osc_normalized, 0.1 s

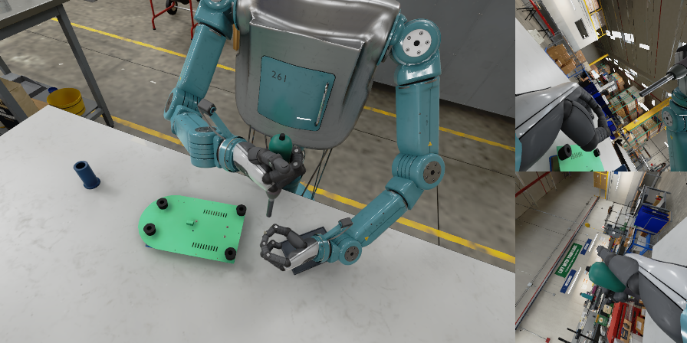R 486 120 1200, -40 79 46, 88 48 -6, 0, tips 66 96 78, 21 34 83, 4 29 65. L 509 66 928, -9 -96 28, -100 8 -4, 0, tips 18 -39 106, 19 -51 108, 6 -44 70. Base. Camera 790 129 1490, -61 -19 -77, -38 92 7

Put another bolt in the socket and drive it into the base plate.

[0.000, 0.000, 0.000, 0.000, 0.000, 0.000, 1.00, 0.000, 0.000, 0.000, 0.000, 0.000, 0.000, 0.000, 0.000, 0.000, 0.000, 0.000, 0.000, 0.000, 0.000, 0.000, 1.00, 0.000, 0.000, 0.000, 0.000, 0.000, 0.000, 0.000, 0.000, 0.000, 0.000, 0.000, 0.000]
